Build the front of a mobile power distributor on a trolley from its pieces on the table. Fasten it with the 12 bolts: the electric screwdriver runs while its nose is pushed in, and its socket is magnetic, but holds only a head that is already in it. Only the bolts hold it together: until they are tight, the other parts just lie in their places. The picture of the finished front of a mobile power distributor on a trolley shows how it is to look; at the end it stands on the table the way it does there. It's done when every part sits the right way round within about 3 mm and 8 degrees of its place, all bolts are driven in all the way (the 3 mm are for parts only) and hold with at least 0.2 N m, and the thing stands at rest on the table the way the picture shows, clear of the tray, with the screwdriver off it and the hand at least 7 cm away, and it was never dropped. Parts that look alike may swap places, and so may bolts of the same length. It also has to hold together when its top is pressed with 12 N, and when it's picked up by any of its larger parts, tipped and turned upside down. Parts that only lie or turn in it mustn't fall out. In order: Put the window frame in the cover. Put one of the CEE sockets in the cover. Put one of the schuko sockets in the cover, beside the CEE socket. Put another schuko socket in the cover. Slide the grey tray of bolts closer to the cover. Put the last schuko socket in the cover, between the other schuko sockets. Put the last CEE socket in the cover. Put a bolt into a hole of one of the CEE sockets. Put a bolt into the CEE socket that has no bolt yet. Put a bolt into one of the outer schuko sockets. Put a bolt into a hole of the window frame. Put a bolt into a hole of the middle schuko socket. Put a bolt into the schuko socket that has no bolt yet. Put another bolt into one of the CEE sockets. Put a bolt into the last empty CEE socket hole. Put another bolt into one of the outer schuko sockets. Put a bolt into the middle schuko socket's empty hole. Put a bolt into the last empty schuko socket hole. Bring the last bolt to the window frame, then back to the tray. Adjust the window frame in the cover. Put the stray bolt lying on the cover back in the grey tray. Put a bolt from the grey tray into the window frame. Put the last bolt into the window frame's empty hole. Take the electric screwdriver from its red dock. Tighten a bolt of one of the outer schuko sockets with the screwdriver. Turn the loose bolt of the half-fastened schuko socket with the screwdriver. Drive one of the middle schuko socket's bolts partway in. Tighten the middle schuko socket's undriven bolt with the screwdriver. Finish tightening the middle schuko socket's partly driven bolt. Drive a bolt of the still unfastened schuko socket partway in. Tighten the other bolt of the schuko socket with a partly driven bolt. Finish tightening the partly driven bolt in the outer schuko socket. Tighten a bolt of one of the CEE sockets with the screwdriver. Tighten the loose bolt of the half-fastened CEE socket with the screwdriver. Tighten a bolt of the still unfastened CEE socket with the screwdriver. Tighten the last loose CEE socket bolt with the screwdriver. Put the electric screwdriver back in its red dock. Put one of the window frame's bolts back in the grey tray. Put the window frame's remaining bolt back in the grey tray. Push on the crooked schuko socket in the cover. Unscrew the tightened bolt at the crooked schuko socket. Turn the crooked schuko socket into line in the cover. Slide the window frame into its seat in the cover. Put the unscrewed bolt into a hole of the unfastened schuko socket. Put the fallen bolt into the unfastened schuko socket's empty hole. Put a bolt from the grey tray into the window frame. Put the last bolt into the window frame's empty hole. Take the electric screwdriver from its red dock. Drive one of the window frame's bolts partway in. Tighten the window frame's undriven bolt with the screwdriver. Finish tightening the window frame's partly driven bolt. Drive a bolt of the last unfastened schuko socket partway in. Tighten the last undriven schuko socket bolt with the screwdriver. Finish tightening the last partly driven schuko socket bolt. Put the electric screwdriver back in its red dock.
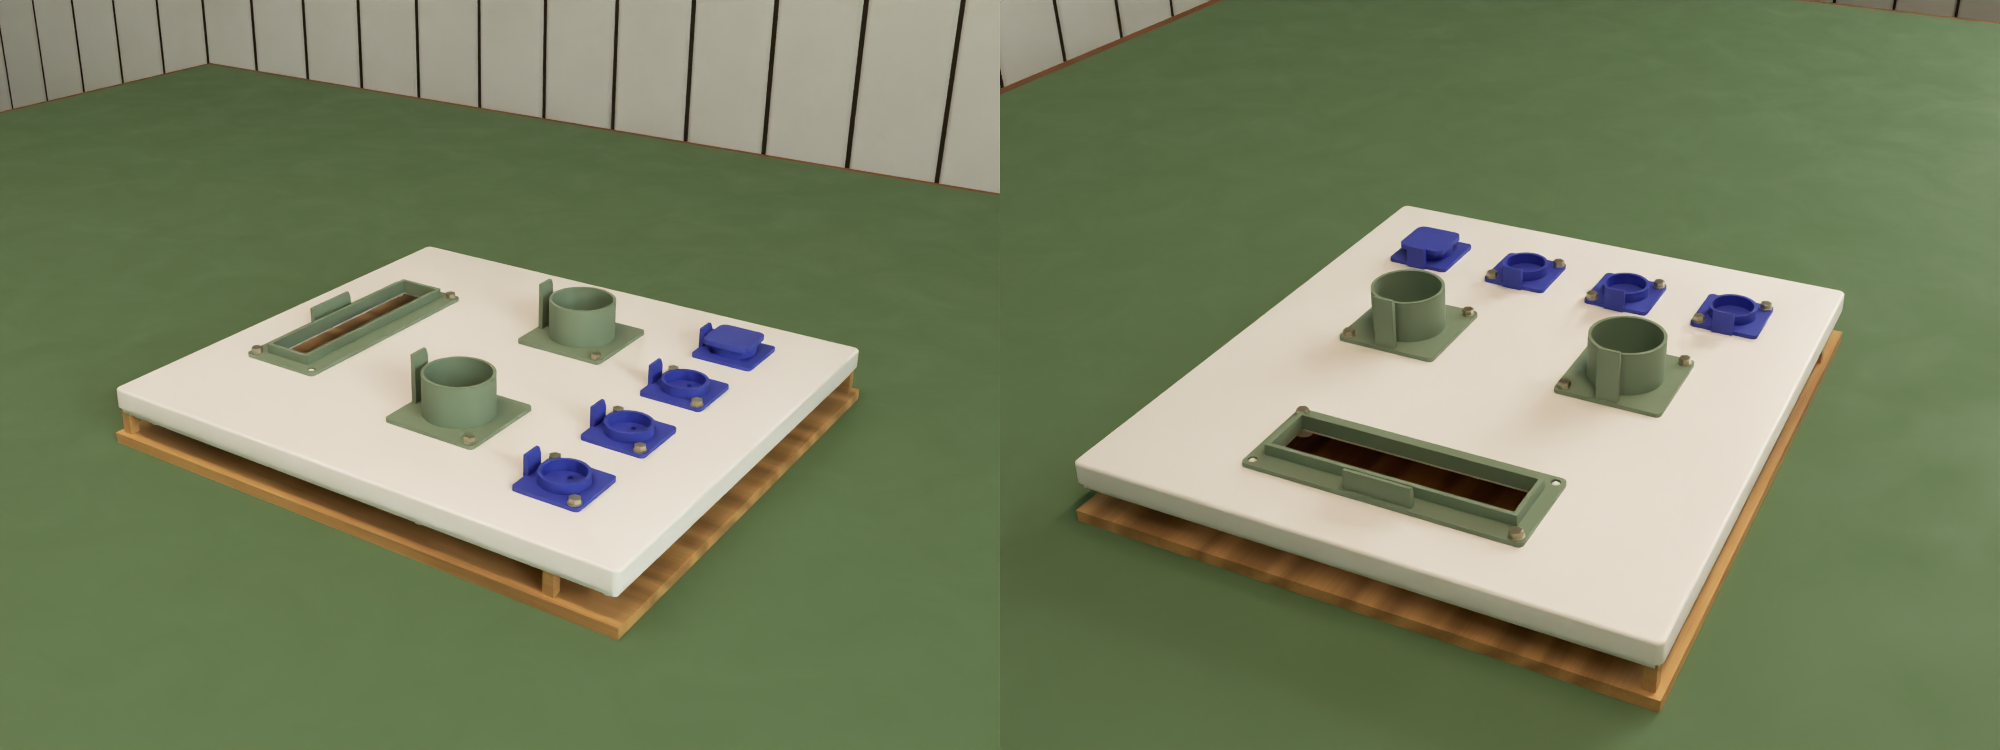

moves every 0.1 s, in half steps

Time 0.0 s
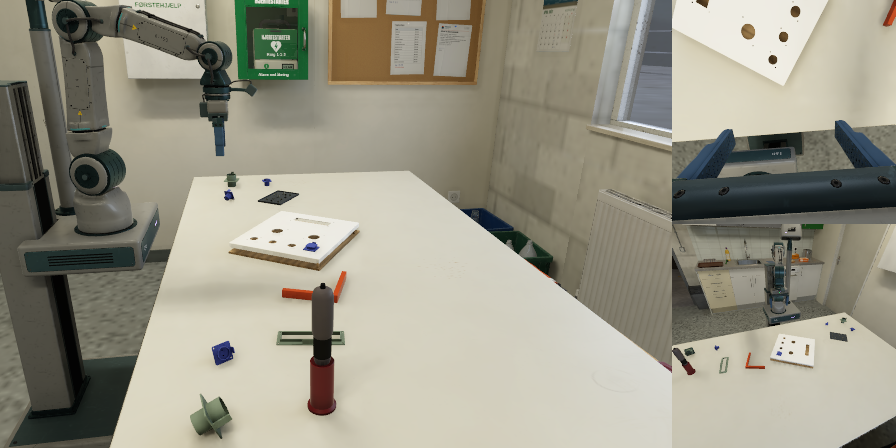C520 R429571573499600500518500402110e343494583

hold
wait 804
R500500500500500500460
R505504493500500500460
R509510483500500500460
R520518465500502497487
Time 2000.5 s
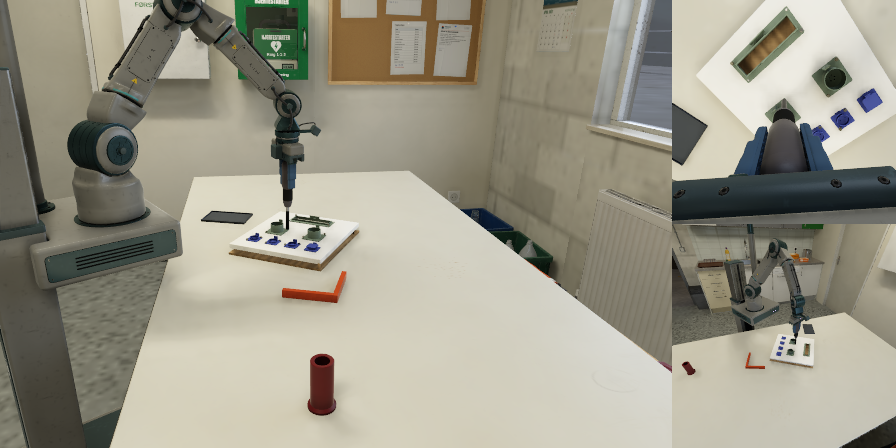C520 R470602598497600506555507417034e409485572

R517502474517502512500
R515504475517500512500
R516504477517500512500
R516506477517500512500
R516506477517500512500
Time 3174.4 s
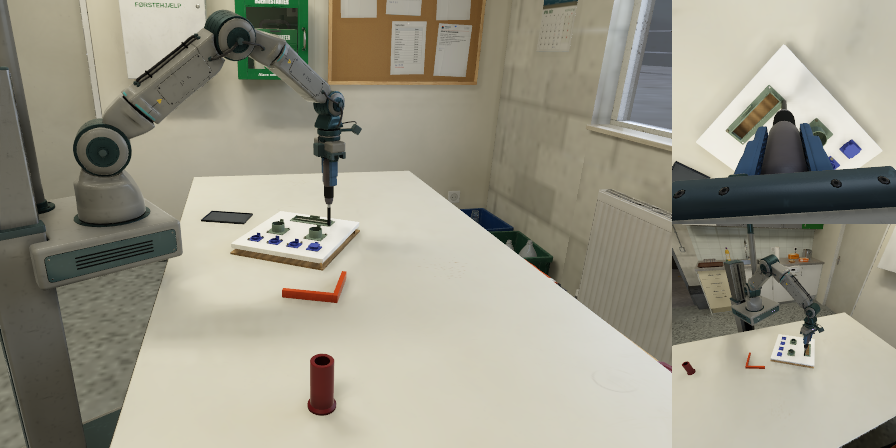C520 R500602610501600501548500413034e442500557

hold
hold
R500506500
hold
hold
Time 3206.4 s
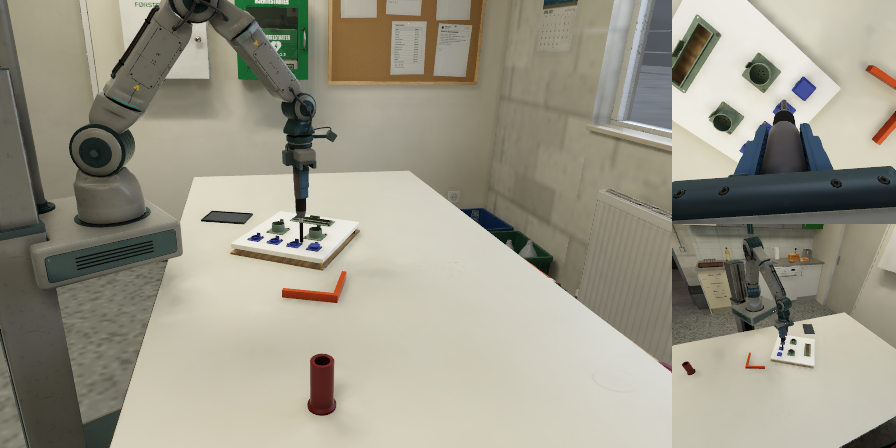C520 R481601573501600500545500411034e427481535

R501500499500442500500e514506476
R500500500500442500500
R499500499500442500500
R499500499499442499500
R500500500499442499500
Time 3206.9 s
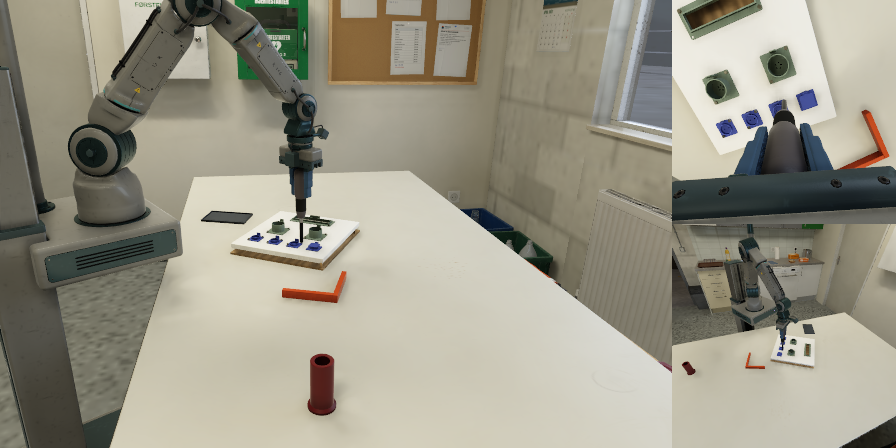C520 R481601573501600501584500446034e430483530

R500500500500442500500
R500500500500442500500
R500500500500444500500
R500500500499444499500
R499500499499458501500
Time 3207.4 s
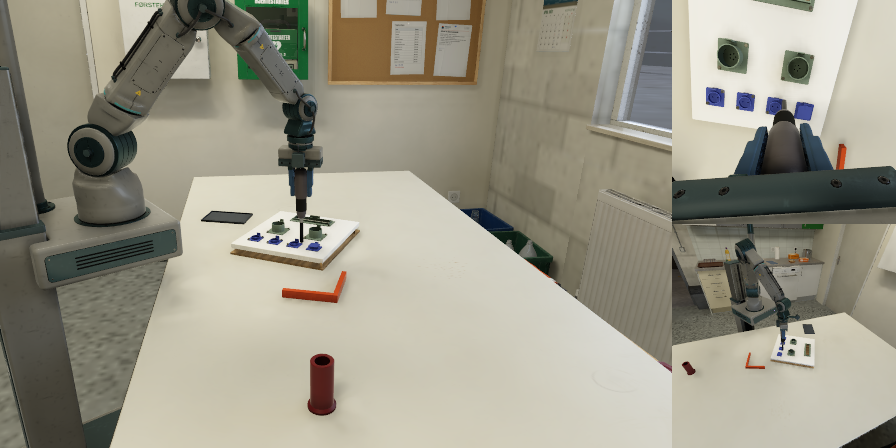C520 R481601573501600501600499495034e432484526

R497500500500478500500
hold
R496502501
R496502501499502501500
hold
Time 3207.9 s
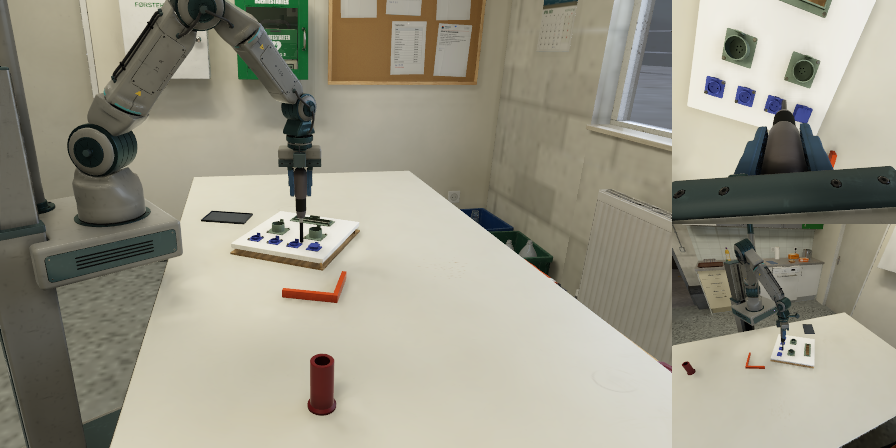C520 R480601573501600501600499504034e432484525

R499502501
hold
hold
hold
hold
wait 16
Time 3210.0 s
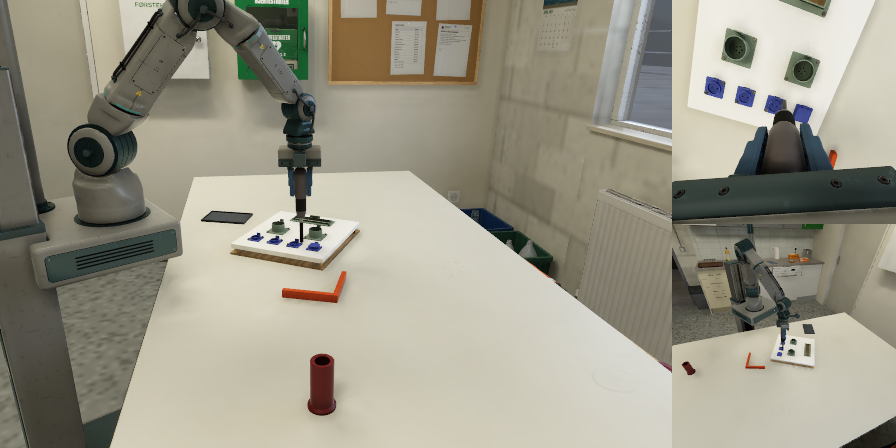C520 R480601573501600501600499504034e432484525

hold
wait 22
R497502500
hold
R496502498
R494502500
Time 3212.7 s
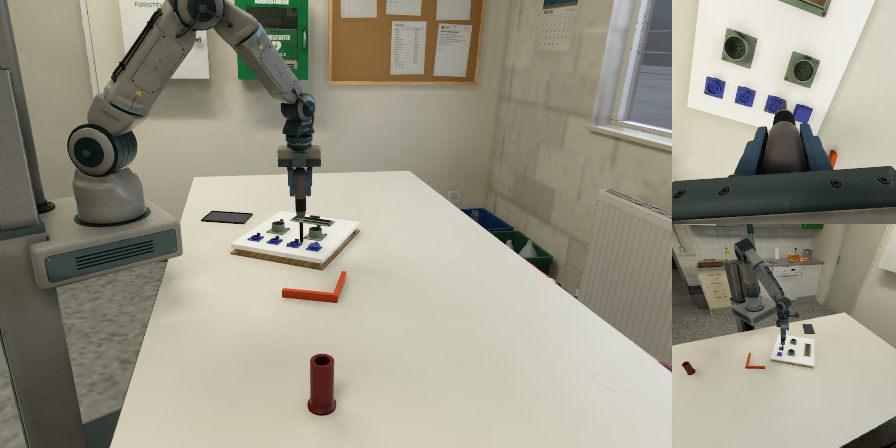C520 R480601573502600501600498504034e432484525

R494502500
hold
hold
hold
hold
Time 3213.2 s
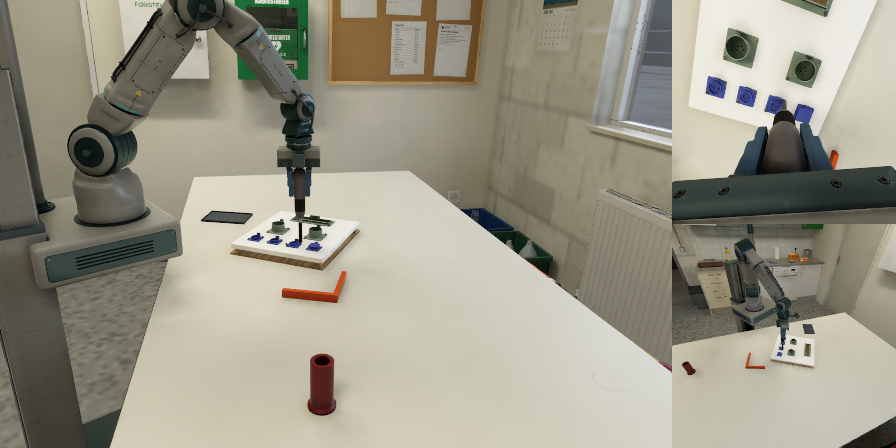C520 R480601573501600501600499504034e432484525

hold
hold
hold
hold
hold
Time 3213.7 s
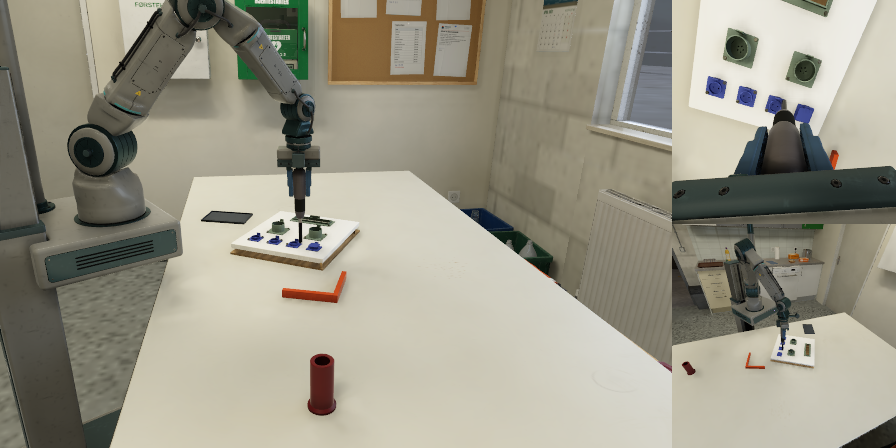C520 R480601573501600501600499504034e432484525

hold
hold
hold
hold
hold
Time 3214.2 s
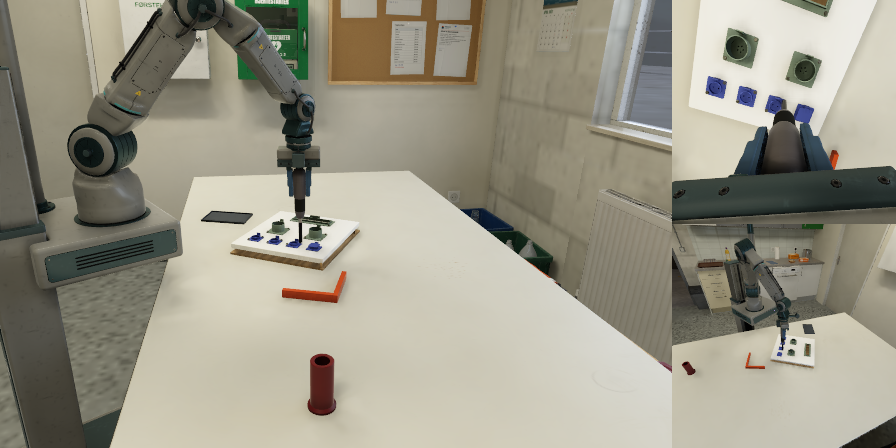C520 R480601573501600501600499504034e432484525

hold
hold
hold
hold
hold
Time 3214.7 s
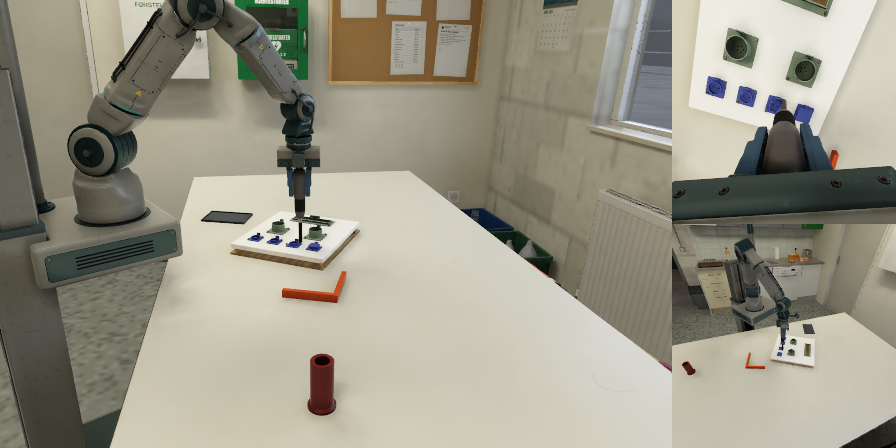C520 R480601573501600501600499504034e432484525

hold
hold
hold
hold
hold
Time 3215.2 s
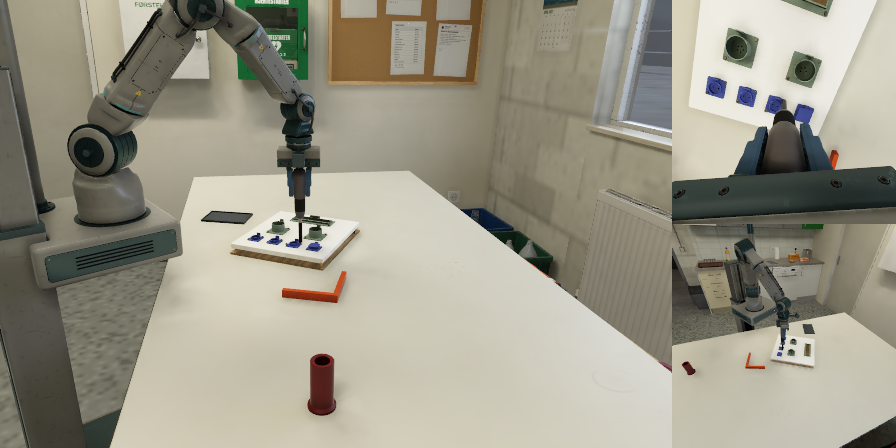C520 R480601573501600501600499504034e432484525

hold
hold
hold
hold
hold
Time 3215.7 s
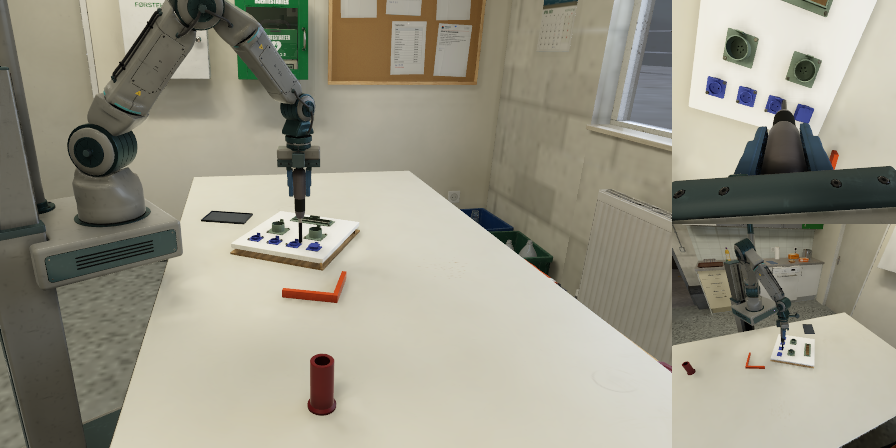C520 R480601573501600501600499504034e432484525

hold
hold
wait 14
R499502499
R500506500
R499510501
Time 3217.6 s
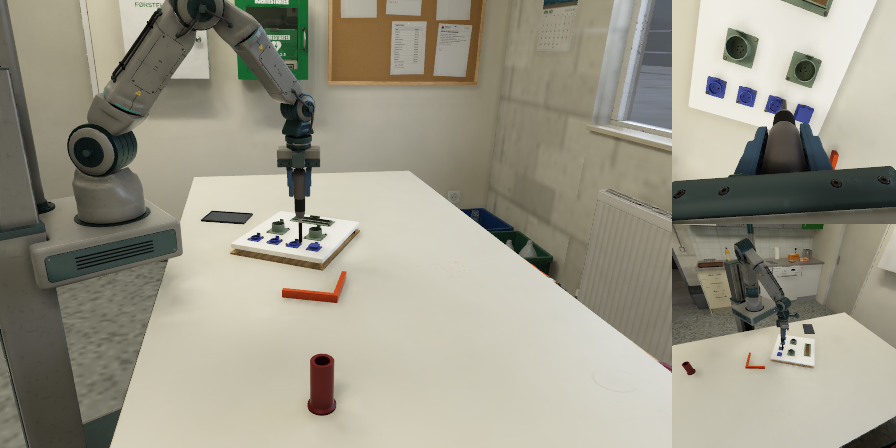C520 R480601573501600501600499504034e432484525

R499510501
hold
hold
hold
hold
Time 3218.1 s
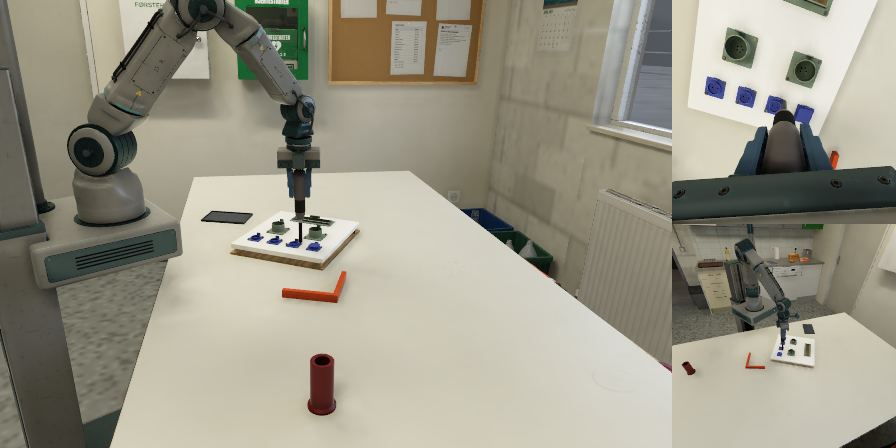C520 R480602573501600501600499504034e432484526

hold
R503506500
hold
R503506500
hold
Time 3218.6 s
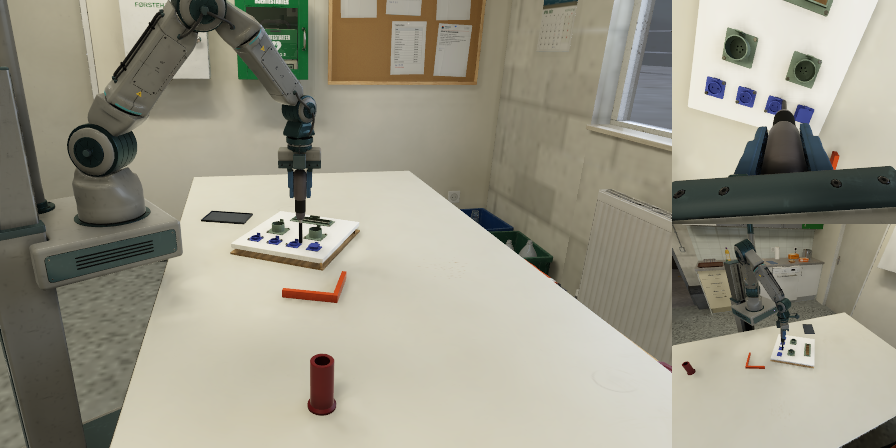C520 R480602573500600501600500504034e433485525

hold
R500504500
R501500501
R501498501
hold
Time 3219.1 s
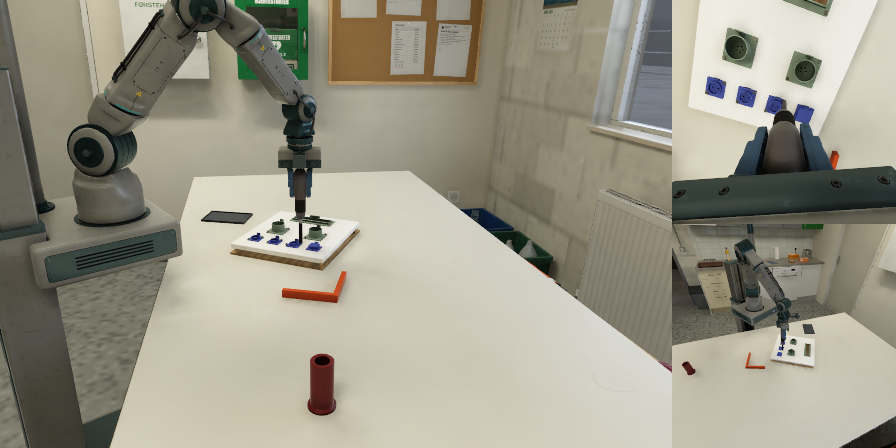C520 R480601573500600501600500504034e433485525

hold
hold
hold
hold
hold
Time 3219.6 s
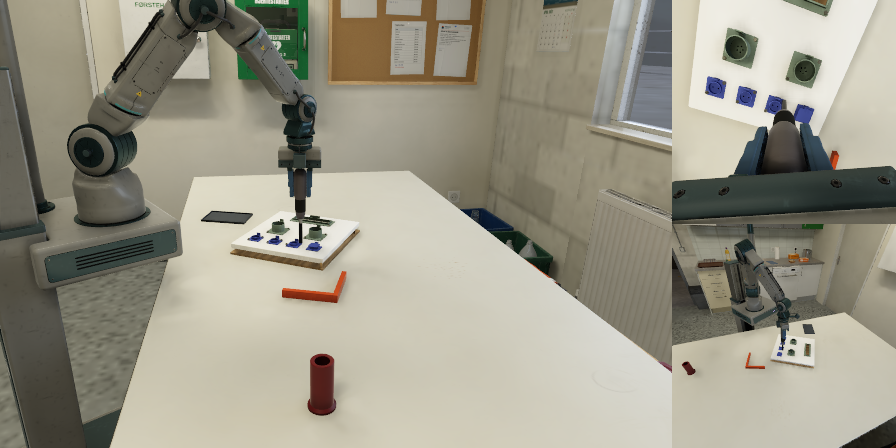C520 R480601573500600501600500504034e433485525

hold
hold
hold
hold
hold
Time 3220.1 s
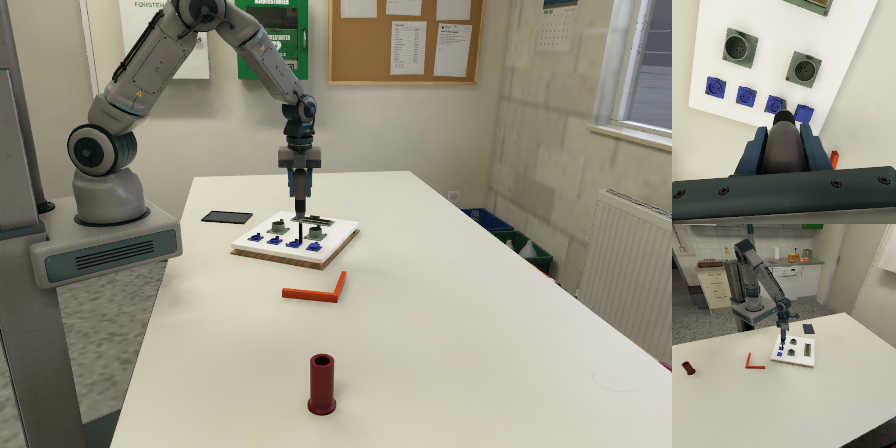C520 R480601573500600501600500504034e433485525

hold
hold
R503500500
R506498500500500503500
R513498499500500506500
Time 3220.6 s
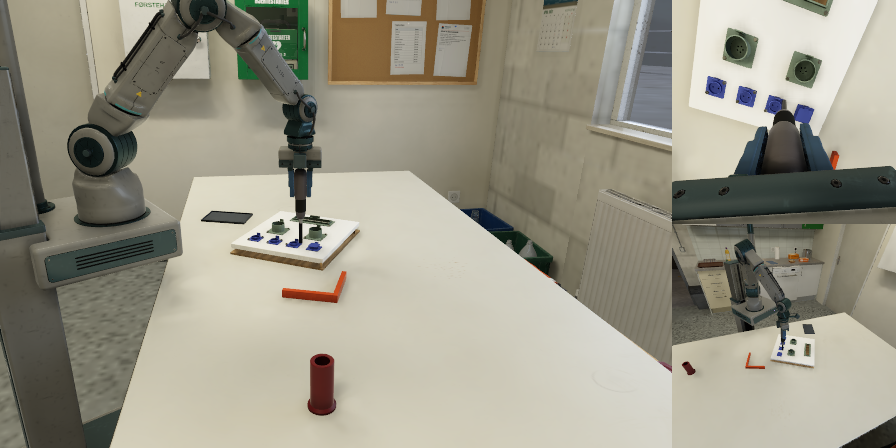C520 R480601573499600501600501504034e433485525

R518498499500500511500e530526486
R524500500499500517500
R528500498499500520500
R528502501499500523500
R530504503498500521500
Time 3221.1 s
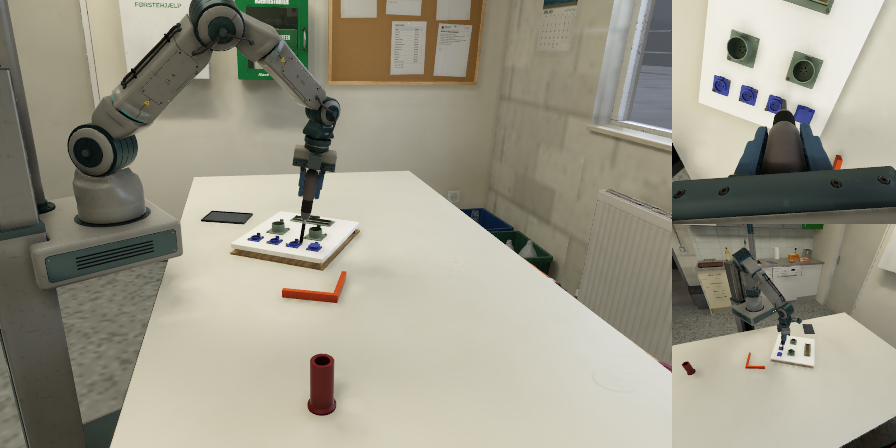C520 R486602573482598500598518504034e444495522

R528504504498500521500
R527504502499500520500
R524506502499500520500
R523506501501500518500
R517504501499500514500
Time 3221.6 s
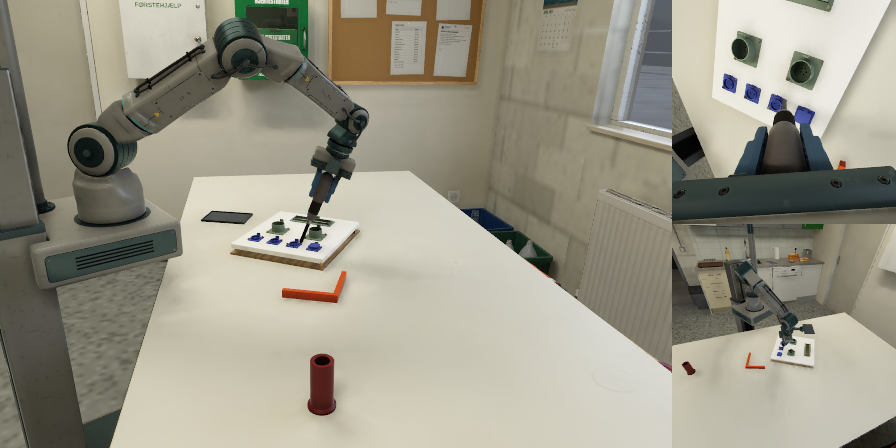C520 R493603574463593499593537504034e454508524

R511502500501500510500
R506496500500500506500
R501490499
R499488501
hold
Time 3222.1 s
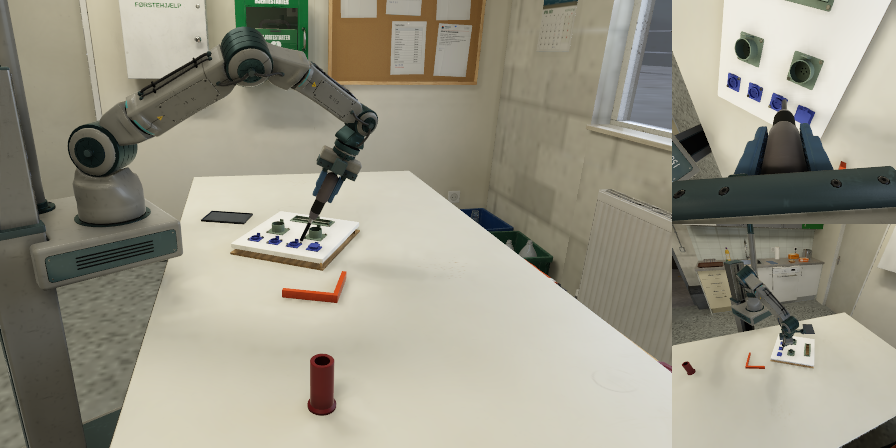C520 R494602574458591499591542504034e456511525

hold
hold
hold
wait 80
R499492499
R497484500500502500500
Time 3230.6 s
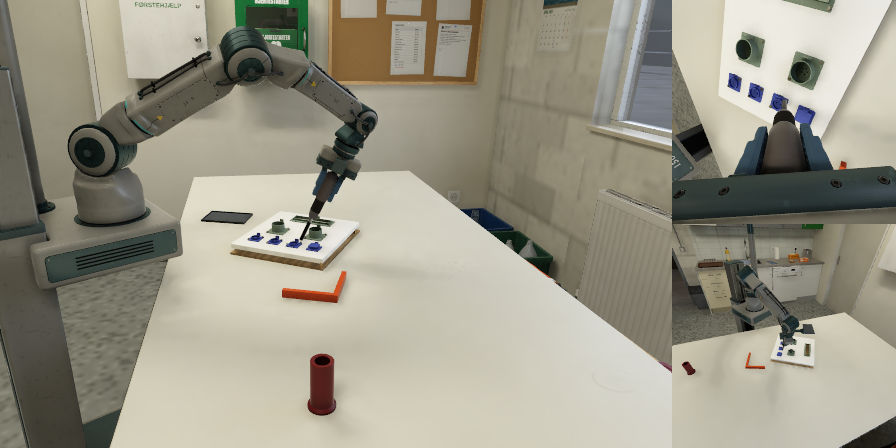C520 R494602574458591499591542504034e456511525

R493478498500510497500
R487476498500520494500
R476476498498534489500
R468476497496548484500
R461480496495558480500
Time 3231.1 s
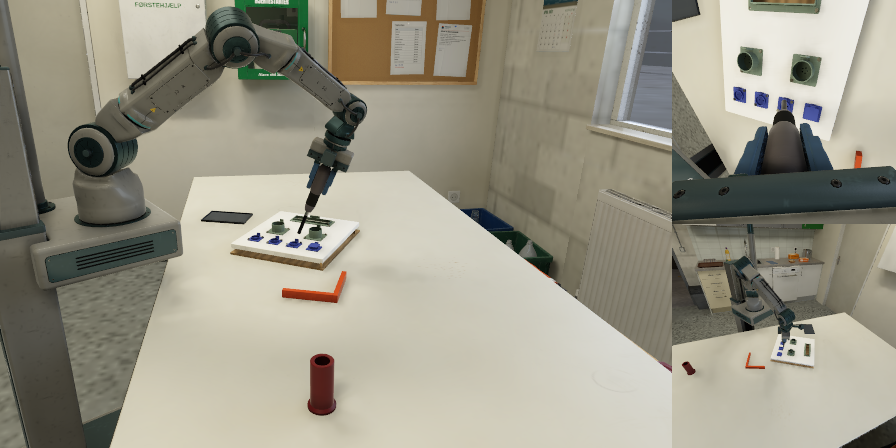C520 R491597574464593505592536486034e448500522

R459482491492562480500
R458484490491564481500
R459484491488566481500
R461484490487566482500
R462486489484564485500
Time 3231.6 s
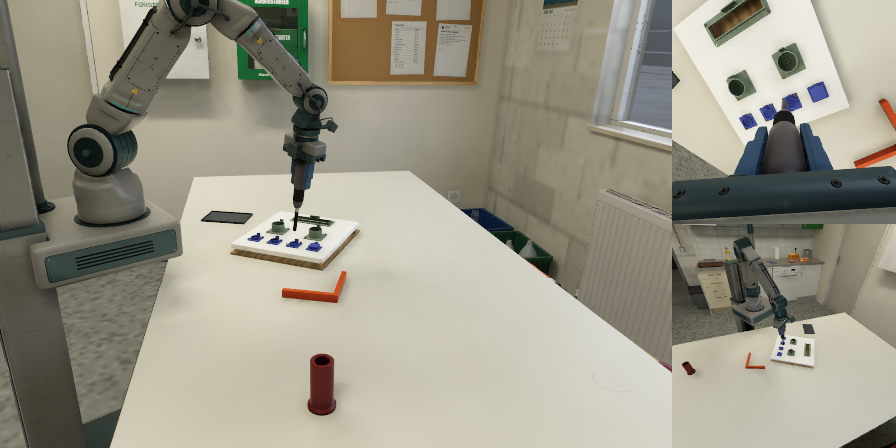C520 R480593571490599511570515430034e428481525

R465488489483558488500
R468488489485552489500
R473490492489540494500
R480492494492526497500
R490496495496514498500
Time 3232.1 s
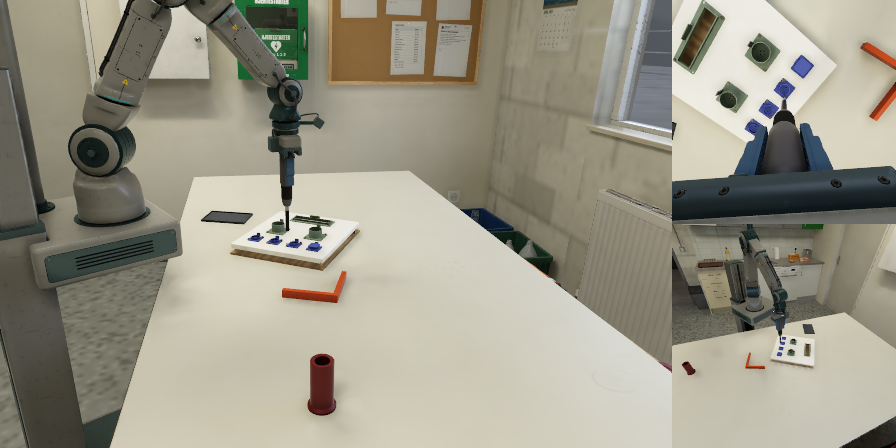C520 R472591569500600501537501407034e415474532

hold
hold
hold
hold
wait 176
R500504500
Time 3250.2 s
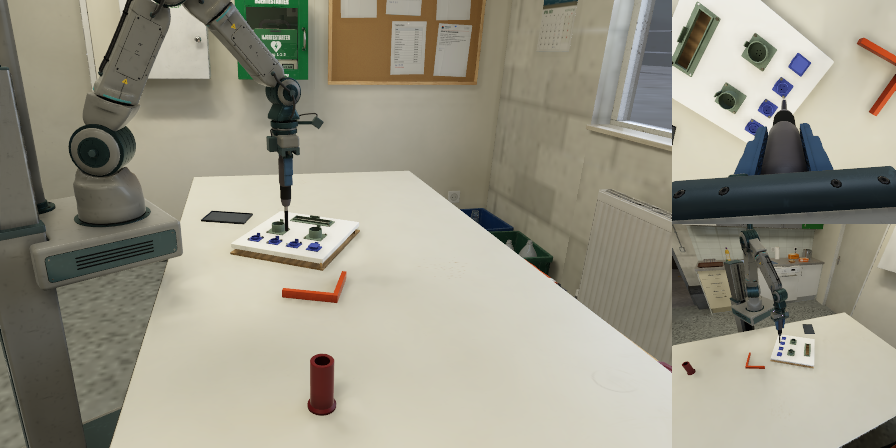C520 R472591568501600500535500406034e415474532

R499516501
R499528501
R499536501
R499532501
R497520500
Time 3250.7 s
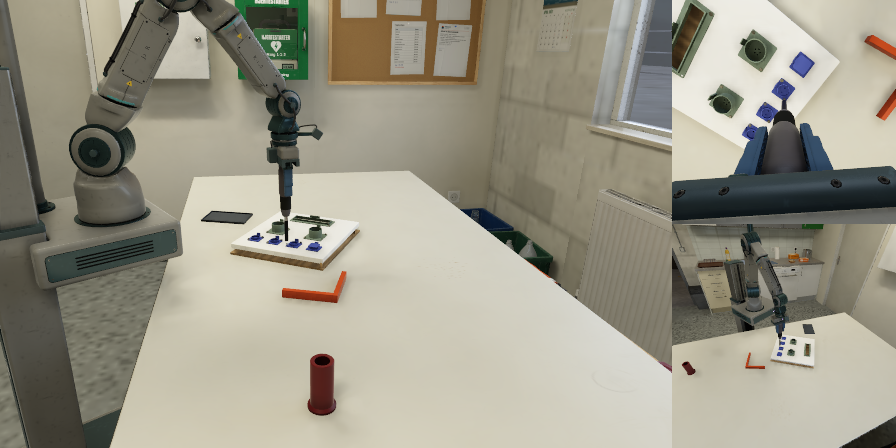C520 R472599569500600500535500406034e419477534

R499508499499500499500
hold
hold
hold
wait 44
R501498501
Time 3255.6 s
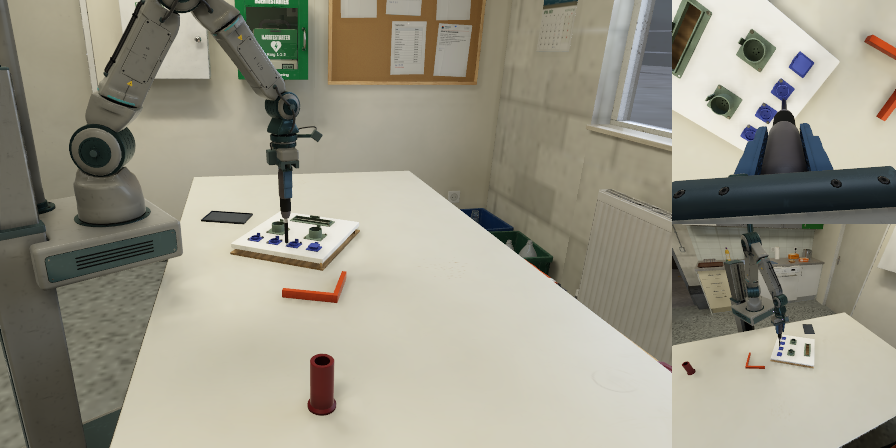C520 R472600569501600500535499406034e420477534

R501500504
R500502503
R500504500
R500504500
R500502500500486500500
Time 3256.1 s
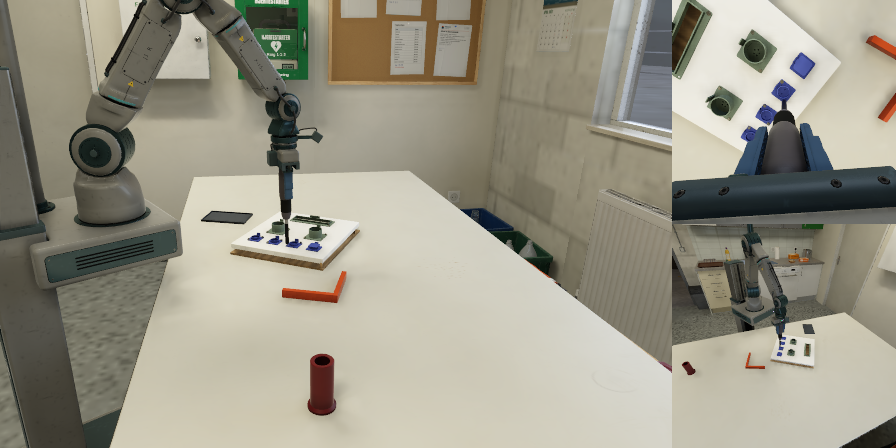C520 R472601569501600500535499406034e421477535

R500502500500462500500e509504481
R499502499501446499500
R500500497503442500500
R501500499500442500500
R501500501500442500500
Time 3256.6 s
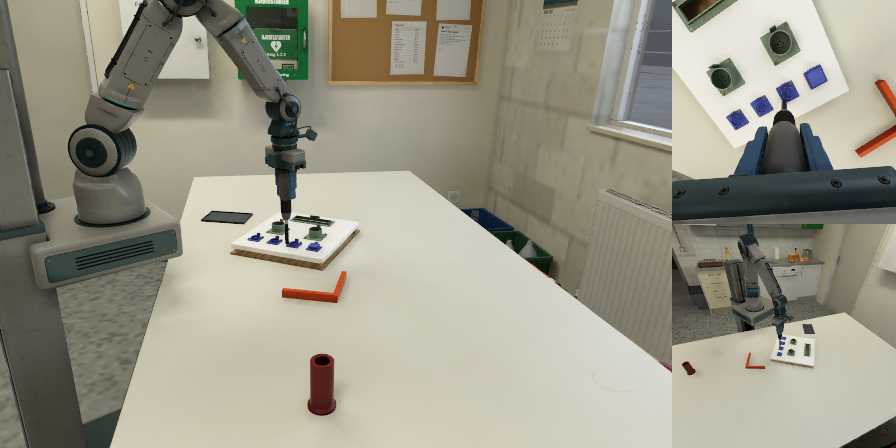C520 R472601569501600501575500434034e423478530

R500500500500442500500
R500500500500444500500
R501500499499444499500
R501500499499442499500
R501500499501442499500
